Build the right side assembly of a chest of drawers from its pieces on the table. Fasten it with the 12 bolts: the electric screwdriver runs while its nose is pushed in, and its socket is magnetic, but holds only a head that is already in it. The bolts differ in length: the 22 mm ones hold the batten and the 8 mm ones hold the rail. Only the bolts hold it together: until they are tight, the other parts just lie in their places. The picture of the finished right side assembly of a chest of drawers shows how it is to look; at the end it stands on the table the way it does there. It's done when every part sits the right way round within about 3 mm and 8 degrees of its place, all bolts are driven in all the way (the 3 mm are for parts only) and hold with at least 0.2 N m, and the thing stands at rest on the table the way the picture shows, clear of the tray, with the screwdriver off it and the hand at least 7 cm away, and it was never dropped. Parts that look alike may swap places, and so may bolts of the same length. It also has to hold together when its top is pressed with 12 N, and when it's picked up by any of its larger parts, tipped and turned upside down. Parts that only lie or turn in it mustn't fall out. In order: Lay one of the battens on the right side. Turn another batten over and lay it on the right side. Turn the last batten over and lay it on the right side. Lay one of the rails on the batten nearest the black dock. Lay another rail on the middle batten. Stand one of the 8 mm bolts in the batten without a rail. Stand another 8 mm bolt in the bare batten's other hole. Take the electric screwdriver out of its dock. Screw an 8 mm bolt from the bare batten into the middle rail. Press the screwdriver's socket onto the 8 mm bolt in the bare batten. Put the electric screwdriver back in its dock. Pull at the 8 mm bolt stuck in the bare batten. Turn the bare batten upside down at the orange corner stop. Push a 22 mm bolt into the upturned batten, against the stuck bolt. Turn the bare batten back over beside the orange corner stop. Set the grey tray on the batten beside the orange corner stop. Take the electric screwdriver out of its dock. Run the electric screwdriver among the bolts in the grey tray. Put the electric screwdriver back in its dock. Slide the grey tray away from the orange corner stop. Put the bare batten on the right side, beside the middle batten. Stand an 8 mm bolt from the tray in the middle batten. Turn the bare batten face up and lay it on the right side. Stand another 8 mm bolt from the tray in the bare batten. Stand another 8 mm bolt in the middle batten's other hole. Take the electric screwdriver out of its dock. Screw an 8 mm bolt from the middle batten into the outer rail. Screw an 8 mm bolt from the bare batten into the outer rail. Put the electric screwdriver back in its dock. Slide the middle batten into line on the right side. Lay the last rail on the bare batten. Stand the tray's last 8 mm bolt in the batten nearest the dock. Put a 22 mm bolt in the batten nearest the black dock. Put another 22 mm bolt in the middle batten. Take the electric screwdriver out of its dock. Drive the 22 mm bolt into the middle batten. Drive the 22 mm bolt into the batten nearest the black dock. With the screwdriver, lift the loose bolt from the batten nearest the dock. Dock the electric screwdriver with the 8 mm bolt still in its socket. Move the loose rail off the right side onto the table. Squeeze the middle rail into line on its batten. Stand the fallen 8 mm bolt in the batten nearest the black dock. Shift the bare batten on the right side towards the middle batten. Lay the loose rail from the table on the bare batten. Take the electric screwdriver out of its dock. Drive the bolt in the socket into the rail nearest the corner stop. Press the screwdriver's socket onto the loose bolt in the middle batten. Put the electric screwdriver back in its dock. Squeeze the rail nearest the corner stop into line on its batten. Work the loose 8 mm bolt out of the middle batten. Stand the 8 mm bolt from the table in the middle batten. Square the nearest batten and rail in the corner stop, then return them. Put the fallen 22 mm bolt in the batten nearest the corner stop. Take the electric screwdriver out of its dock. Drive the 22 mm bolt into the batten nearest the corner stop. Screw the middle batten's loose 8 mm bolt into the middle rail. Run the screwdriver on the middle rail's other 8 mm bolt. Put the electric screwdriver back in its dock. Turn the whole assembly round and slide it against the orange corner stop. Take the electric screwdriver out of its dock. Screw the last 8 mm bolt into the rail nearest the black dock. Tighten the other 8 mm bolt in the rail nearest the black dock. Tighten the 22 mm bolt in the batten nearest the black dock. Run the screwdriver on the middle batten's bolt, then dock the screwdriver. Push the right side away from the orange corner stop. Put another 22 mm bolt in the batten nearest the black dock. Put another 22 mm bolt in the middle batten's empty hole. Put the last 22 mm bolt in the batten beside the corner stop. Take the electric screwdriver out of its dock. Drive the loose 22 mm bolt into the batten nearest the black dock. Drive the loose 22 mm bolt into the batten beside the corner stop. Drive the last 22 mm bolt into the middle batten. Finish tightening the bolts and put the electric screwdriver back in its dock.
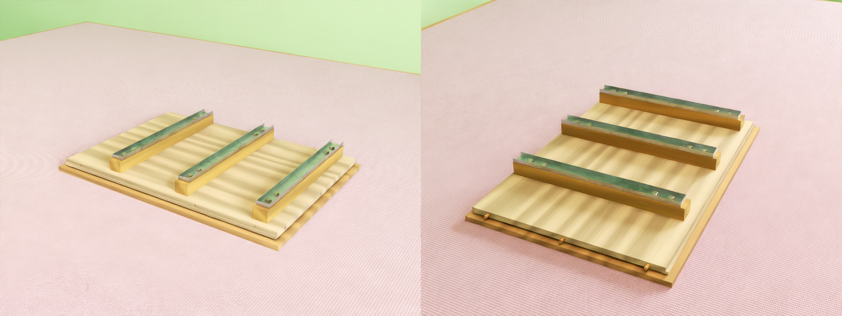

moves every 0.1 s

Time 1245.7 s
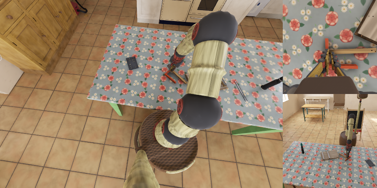C566 R570704402506597522567512427006e553556322

hold
hold
hold
hold
hold
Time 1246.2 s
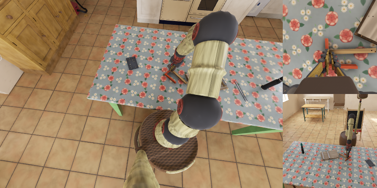C566 R570704402506597522567512427006e553555322

hold
hold
hold
hold
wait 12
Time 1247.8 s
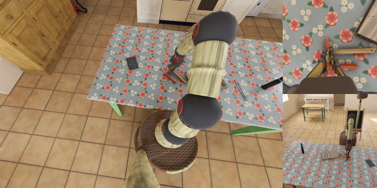C566 R570704402506597522567512427006e553555322

hold
hold
hold
hold
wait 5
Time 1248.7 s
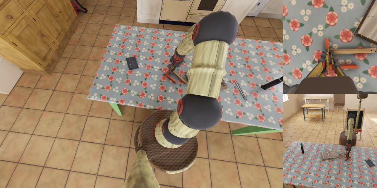C566 R570704402506597522567512427006e553555322

hold
hold
hold
hold
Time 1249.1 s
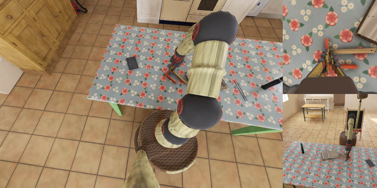C566 R570704402506597522567512427006e553555322

hold
hold
hold
hold
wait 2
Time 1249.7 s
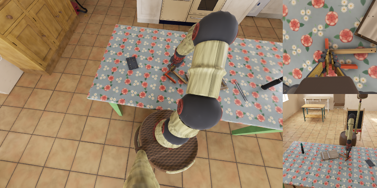C566 R570704402506597522567512427006e553555322

hold
hold
hold
hold
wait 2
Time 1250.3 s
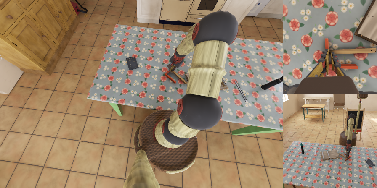C566 R570704402506597522567512427006e553555322

hold
hold
hold
hold
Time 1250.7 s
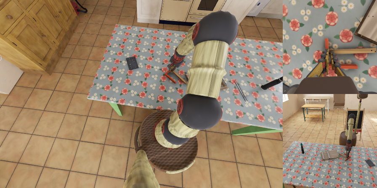C566 R570704402506597522567512427006e553555322

hold
hold
hold
hold
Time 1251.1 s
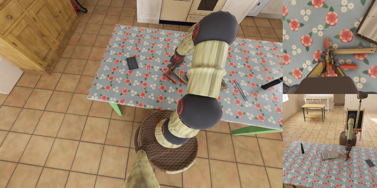C566 R570704402506597522567512427006e553555322

hold
hold
hold
hold
hold
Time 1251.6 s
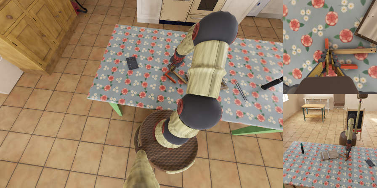C566 R570704402506597522567512427006e553555322

hold
hold
hold
hold
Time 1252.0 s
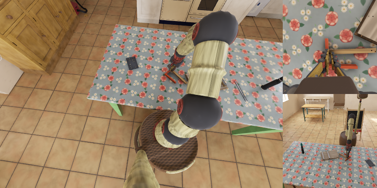C566 R570704402506597522567512427006e553555322

hold
hold
hold
hold
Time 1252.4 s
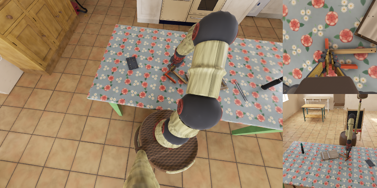C566 R570704402506597522567512427006e553555322

hold
hold
R499498499
hold
R499498500
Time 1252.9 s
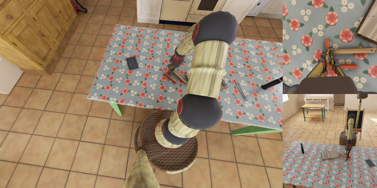C566 R570704402506597522567512427006e553555322

R499499500
hold
hold
R500498499
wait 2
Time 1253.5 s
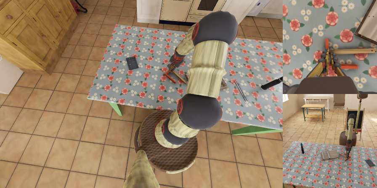C566 R570704402506597522567512427006e553556322

hold
hold
hold
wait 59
R499498498
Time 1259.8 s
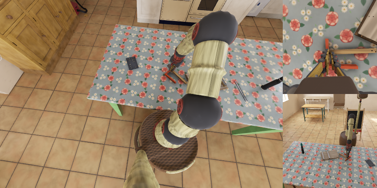C566 R570704402506597522567512427006e553556322

hold
hold
R500498499
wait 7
R500500499
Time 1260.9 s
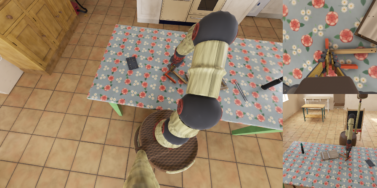C566 R570704402506597522567512427006e553555322

R499501499
R499502499
R499502499
R499503498
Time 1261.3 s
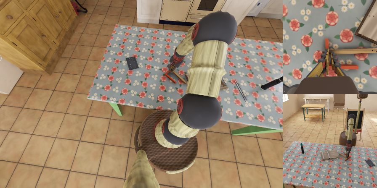C566 R570705402506597522567512427006e553556323

hold
hold
R500502499
R499502498
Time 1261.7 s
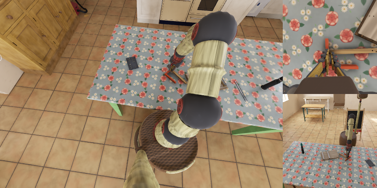C566 R570705403506597522567512427006e553556323

hold
R498502499
R499502499
R500502499
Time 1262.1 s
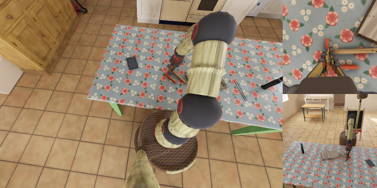C566 R570705403506597522567512427006e553556323

R501502499
R501502498
hold
R500502497500500499500
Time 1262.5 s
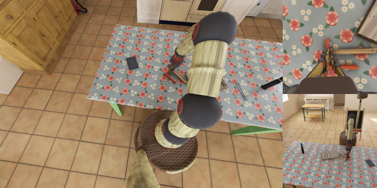C566 R570705403506597522567513427006e553556323

hold
R500502496
R499502497
R498502498
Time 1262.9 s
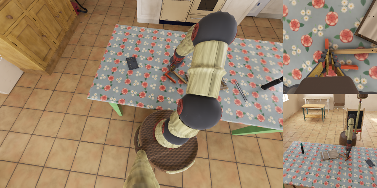C566 R570705402507597523567512427006e553556322

hold
hold
R498502499
R499502500
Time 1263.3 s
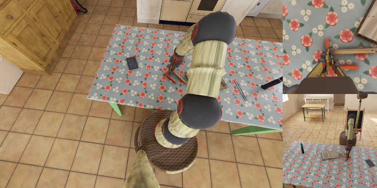C566 R570705403507597522567512427006e552556323

hold
R500502499
R501502499
hold
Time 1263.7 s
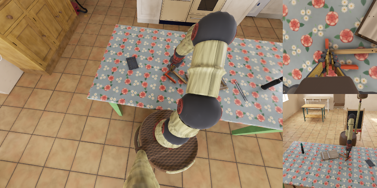C566 R570705403507597522567512427006e553556323

R501502498
R500502498
hold
R500502497
R500502498
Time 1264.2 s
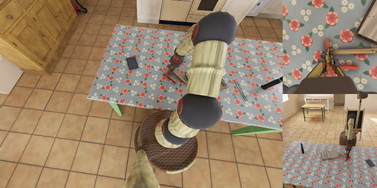C566 R570705403507597523567512427006e553556323

R499502498
hold
R500502498499501500500
R500502498499502501500
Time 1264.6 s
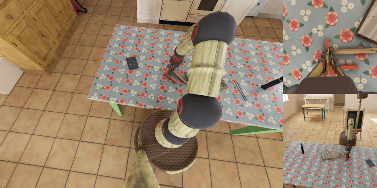C566 R570705403507597522567512426006e553556323

R499503498500501501500
R499502498500498500500
R499502498500496500500
R499502499
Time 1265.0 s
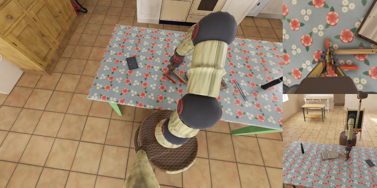C566 R570705403506597523568512428006e553556323

R499502498500502500500
R499503498499504500500
R499502498
R500502498500498500500
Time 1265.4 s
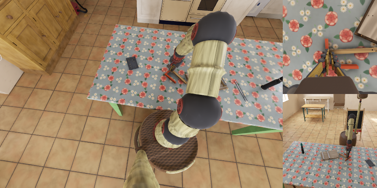C566 R570705403507597522566512426006e553556323

R499502498500496500500
R499502497
R499502497499501500500
R499502498500503501500
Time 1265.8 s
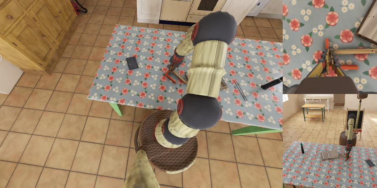C566 R570705402507597522567512427006e553556322

R499503498500503501500
R498502497499500500500
R498502497499497500500
R499502498500496500500
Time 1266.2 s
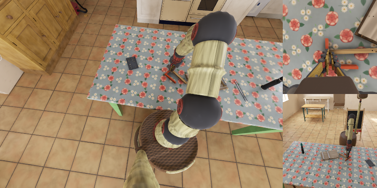C566 R570705402507597523568512428006e552556322

R499503499500499501500
R498502499499503501500
R499502499499504500500
R500502499500501500500
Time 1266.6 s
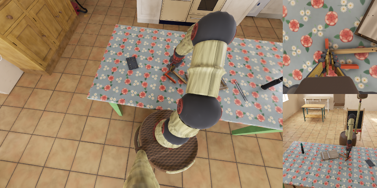C566 R570705403507597522566512426006e552556323

R500503499500497500500
R500502499500496500500
R501502499
R501502498500502500500
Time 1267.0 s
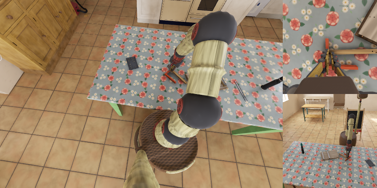C566 R570705403506597522568512428006e553556323

R501502498500504500500
R501502498
R501502498500498500500
R500502497500496500500
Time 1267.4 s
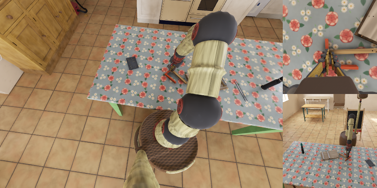C566 R570705403506597523568513427006e553556323

R499502496
R499502497499501500500
R499502498499503500500
R498502498499503500500
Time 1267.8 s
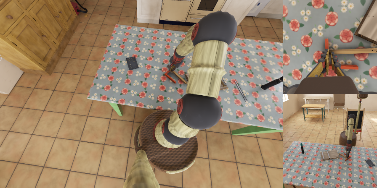C566 R570705402507597523567512427006e553556322

R497502497499500500500
R498502498499496500500
hold
R499503498500500501500
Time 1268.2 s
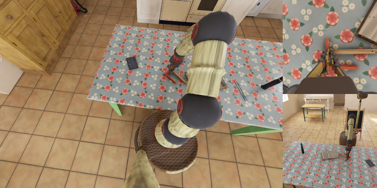C566 R570705403507597522568512428006e552556323

R499502498500503501500
R499502499499503501500
R499502498499500500500
R499503498500497500500
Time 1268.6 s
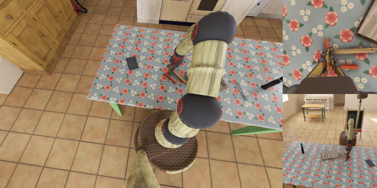C566 R570705402507597522567512427006e553556323

R499502498500497500500
hold
R500502498499502501500
R500502498500503501500
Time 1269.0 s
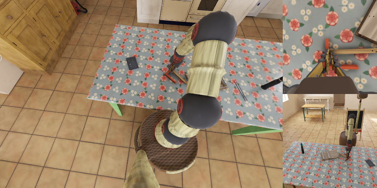C566 R570705403506597522567512426006e553556323

R499502498
R499502497500498500500
R499502497499496500500
R499502498499498500500
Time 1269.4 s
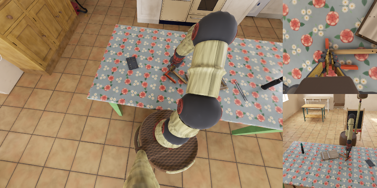C566 R570705402506597523568512428006e553556323

R499503498499502500500
R499502497500504500500
R499502498
R499502498499498500500
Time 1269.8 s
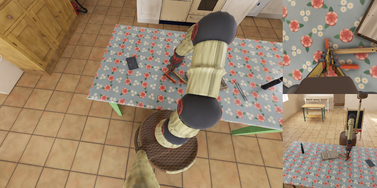C566 R570705402507597523566512426006e552556323

R498502498499496500500
R499502499
R499502499500501501500
R500502499500503501500
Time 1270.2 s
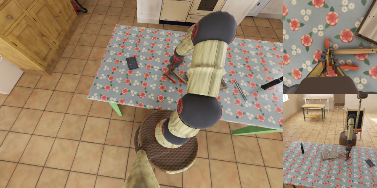C566 R570705403507597522567512427006e553556323

hold
R499502499500500500500
R500502499500497500500
R501502499
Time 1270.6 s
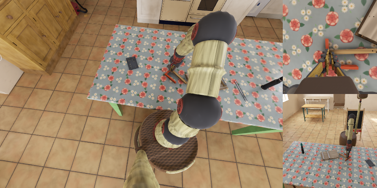C566 R570705403506597523568512428006e553556323

R501502498
R500502498499502500500
R500502498499503500500
R500502497
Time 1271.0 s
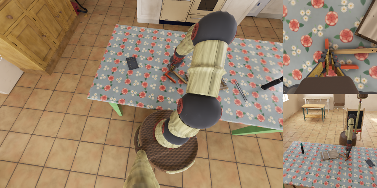C566 R570705403507597522566512426006e553556323

R500502496500498500500
R499502496500496500500
R498502497499498500500
R498502497499502500500
